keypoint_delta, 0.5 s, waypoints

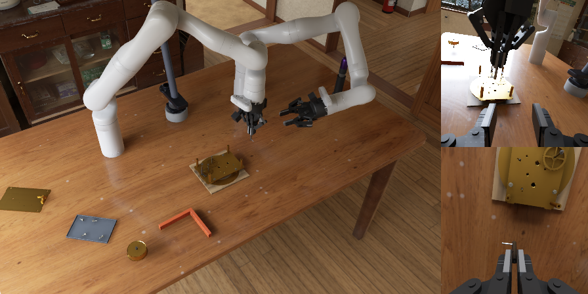R 116 1010 1160, 0 100 -1, -66 0 75, 5. L 258 1016 1234, -96 19 -21, -25 -21 94, 40. Camera 1194, 0 69 72, 100 0 0

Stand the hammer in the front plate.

R474508484502500514497500488 L569446576507546506545596509
